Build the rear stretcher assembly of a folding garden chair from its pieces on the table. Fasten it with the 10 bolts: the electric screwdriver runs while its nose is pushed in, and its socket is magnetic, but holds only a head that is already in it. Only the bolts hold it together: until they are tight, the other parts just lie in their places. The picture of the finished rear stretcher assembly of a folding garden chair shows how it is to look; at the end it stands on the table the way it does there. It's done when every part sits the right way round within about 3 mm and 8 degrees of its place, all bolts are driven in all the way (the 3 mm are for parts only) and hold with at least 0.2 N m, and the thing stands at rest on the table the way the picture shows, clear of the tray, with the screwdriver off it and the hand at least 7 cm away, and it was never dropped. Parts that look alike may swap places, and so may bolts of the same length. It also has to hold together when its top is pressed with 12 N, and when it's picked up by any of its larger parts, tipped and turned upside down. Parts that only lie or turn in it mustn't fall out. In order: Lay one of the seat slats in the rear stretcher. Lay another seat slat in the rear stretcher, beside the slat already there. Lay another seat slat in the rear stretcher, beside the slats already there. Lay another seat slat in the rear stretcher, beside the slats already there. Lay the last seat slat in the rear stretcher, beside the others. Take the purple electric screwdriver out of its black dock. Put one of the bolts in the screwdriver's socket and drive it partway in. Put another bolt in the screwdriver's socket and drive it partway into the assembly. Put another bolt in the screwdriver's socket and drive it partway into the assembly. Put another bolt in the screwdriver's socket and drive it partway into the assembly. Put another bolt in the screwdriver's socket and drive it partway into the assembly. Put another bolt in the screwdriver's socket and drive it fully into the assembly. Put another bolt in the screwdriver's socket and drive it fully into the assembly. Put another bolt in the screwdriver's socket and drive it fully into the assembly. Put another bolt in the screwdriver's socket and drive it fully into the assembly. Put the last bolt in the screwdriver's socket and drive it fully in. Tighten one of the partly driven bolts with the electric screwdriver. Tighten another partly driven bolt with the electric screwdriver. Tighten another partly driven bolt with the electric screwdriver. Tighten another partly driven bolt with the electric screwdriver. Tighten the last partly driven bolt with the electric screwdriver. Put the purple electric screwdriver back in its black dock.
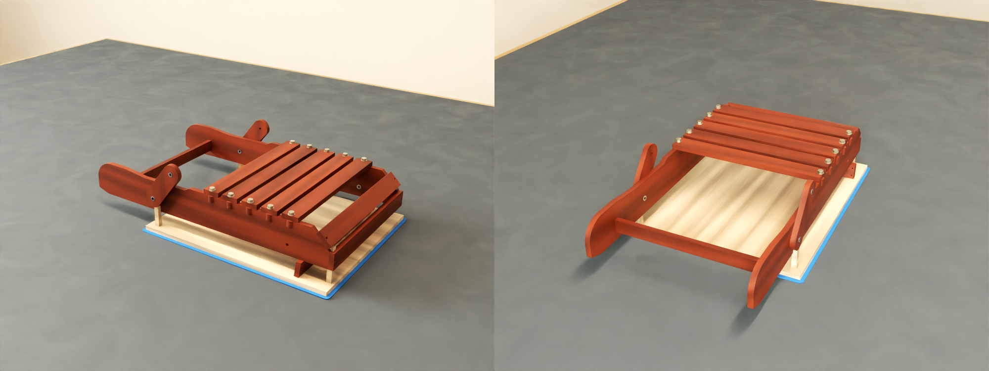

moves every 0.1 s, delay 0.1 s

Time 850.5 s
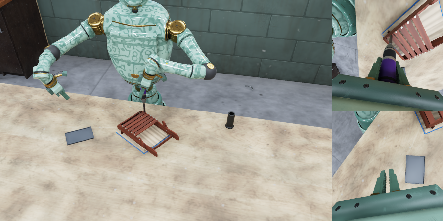C540 R364755584534591525559500419010e336717640 L464752586464593505486499401032e554718590

hold
hold
hold
hold
hold
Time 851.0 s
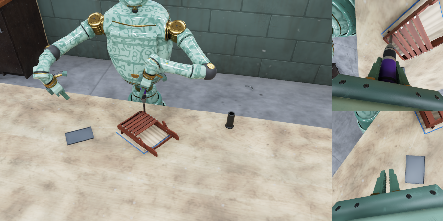C540 R364755584534591525559500419010e336717640 L464752586464593504486499401032e554718590

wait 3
L500502500
L500500500
L501499501
L501503501
L500506501
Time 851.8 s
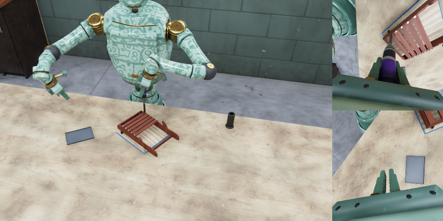C540 R364755584534591525559500419010e336717640 L464751586464593505486499401032e554718590

L500505500
hold
L500500500
L501497500
L501498500500497499500
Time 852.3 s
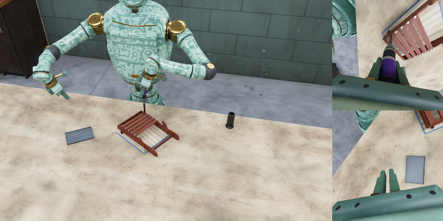C540 R364755584534591525559500419010e336717640 L464752586464593505486500401032e554718590

L501498500500495499500
L501495500
L501493501
L500495502500503499500
L500498502500505500500
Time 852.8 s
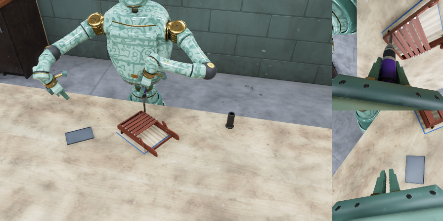C540 R364755584534591525559500419010e336717640 L464750586464593503490500400032e554716589

L500499501
hold
hold
hold
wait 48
L500493500
